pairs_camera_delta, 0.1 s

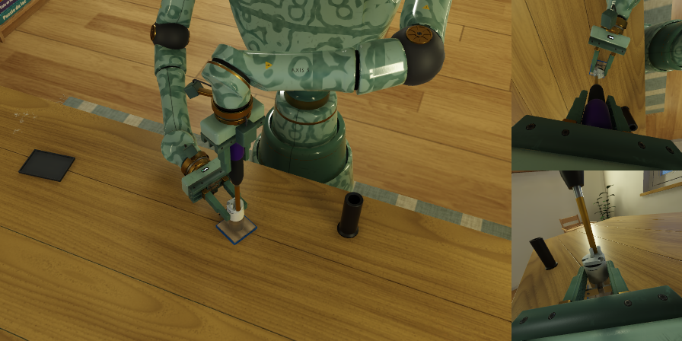R -47 84 1142, 62 67 -40, -78 49 -40, 35. L -39 -21 993, 0 65 76, 74 -52 44, 35. Base. Camera 989, -1 -65 -76

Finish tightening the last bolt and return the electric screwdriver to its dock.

R: position x=-2 y=+1 z=-1 rotation rx=-0.1 ry=+0.1 rz=+0.2 grip=-2 | L: position x=-1 y=+0 z=-1 rotation rx=+0.5 ry=+0.0 rz=+0.1 grip=-10
